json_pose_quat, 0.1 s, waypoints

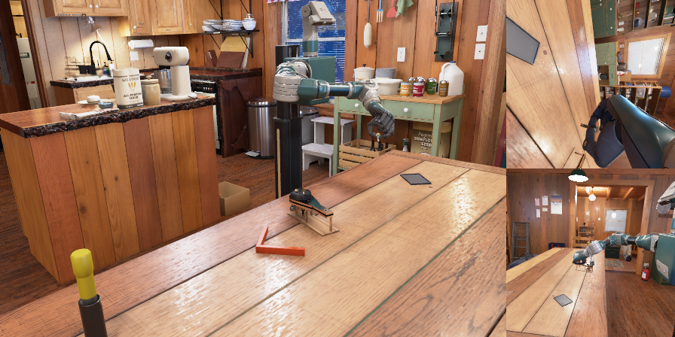R 572 -248 192, 10 -68 -72, 99 14 0, 0, tips 18 38 105, 19 54 107, 7 45 63, -10 43 56, -22 42 51. Base. Camera 1345 -1538 558, -71 63 -30, 67 74 -4
{"arm": {"position": [0.572, -0.248, 0.192], "rotation": [0.281, 0.608, 0.701, -0.244], "gripper": 0.000, "thumb": [0.018, 0.038, 0.105], "index": [0.019, 0.054, 0.107], "middle": [0.007, 0.045, 0.063], "ring": [-0.010, 0.043, 0.056], "little": [-0.022, 0.042, 0.051]}, "base": [0.000, 0.000, 0.000]}

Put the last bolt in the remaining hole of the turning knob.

{"arm": {"position": [0.573, -0.251, 0.191], "rotation": [0.282, 0.612, 0.698, -0.242], "thumb": [0.018, 0.041, 0.104], "index": [0.020, 0.051, 0.105], "ring": [-0.011, 0.043, 0.056], "little": [-0.022, 0.042, 0.050]}, "base": [0.005, -0.013, -0.019]}
